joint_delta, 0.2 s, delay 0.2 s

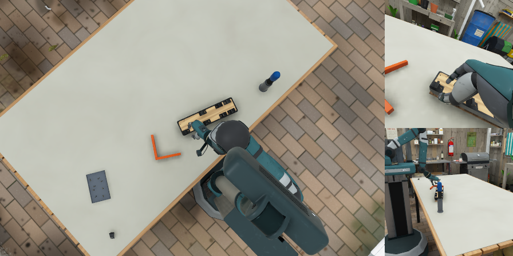R joints -93 50 139 -53 31, 12 413 83, -32 17 -93, 37 93 4, 18, tips 15 24 124, 16 70 126, 6 43 73. Torso joints 710. Base. Camera -79 325 1386, 8 8 -99, 72 -70 1

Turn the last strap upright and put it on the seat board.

R505497507497498501t500500500i500500500m500500502 B500500500
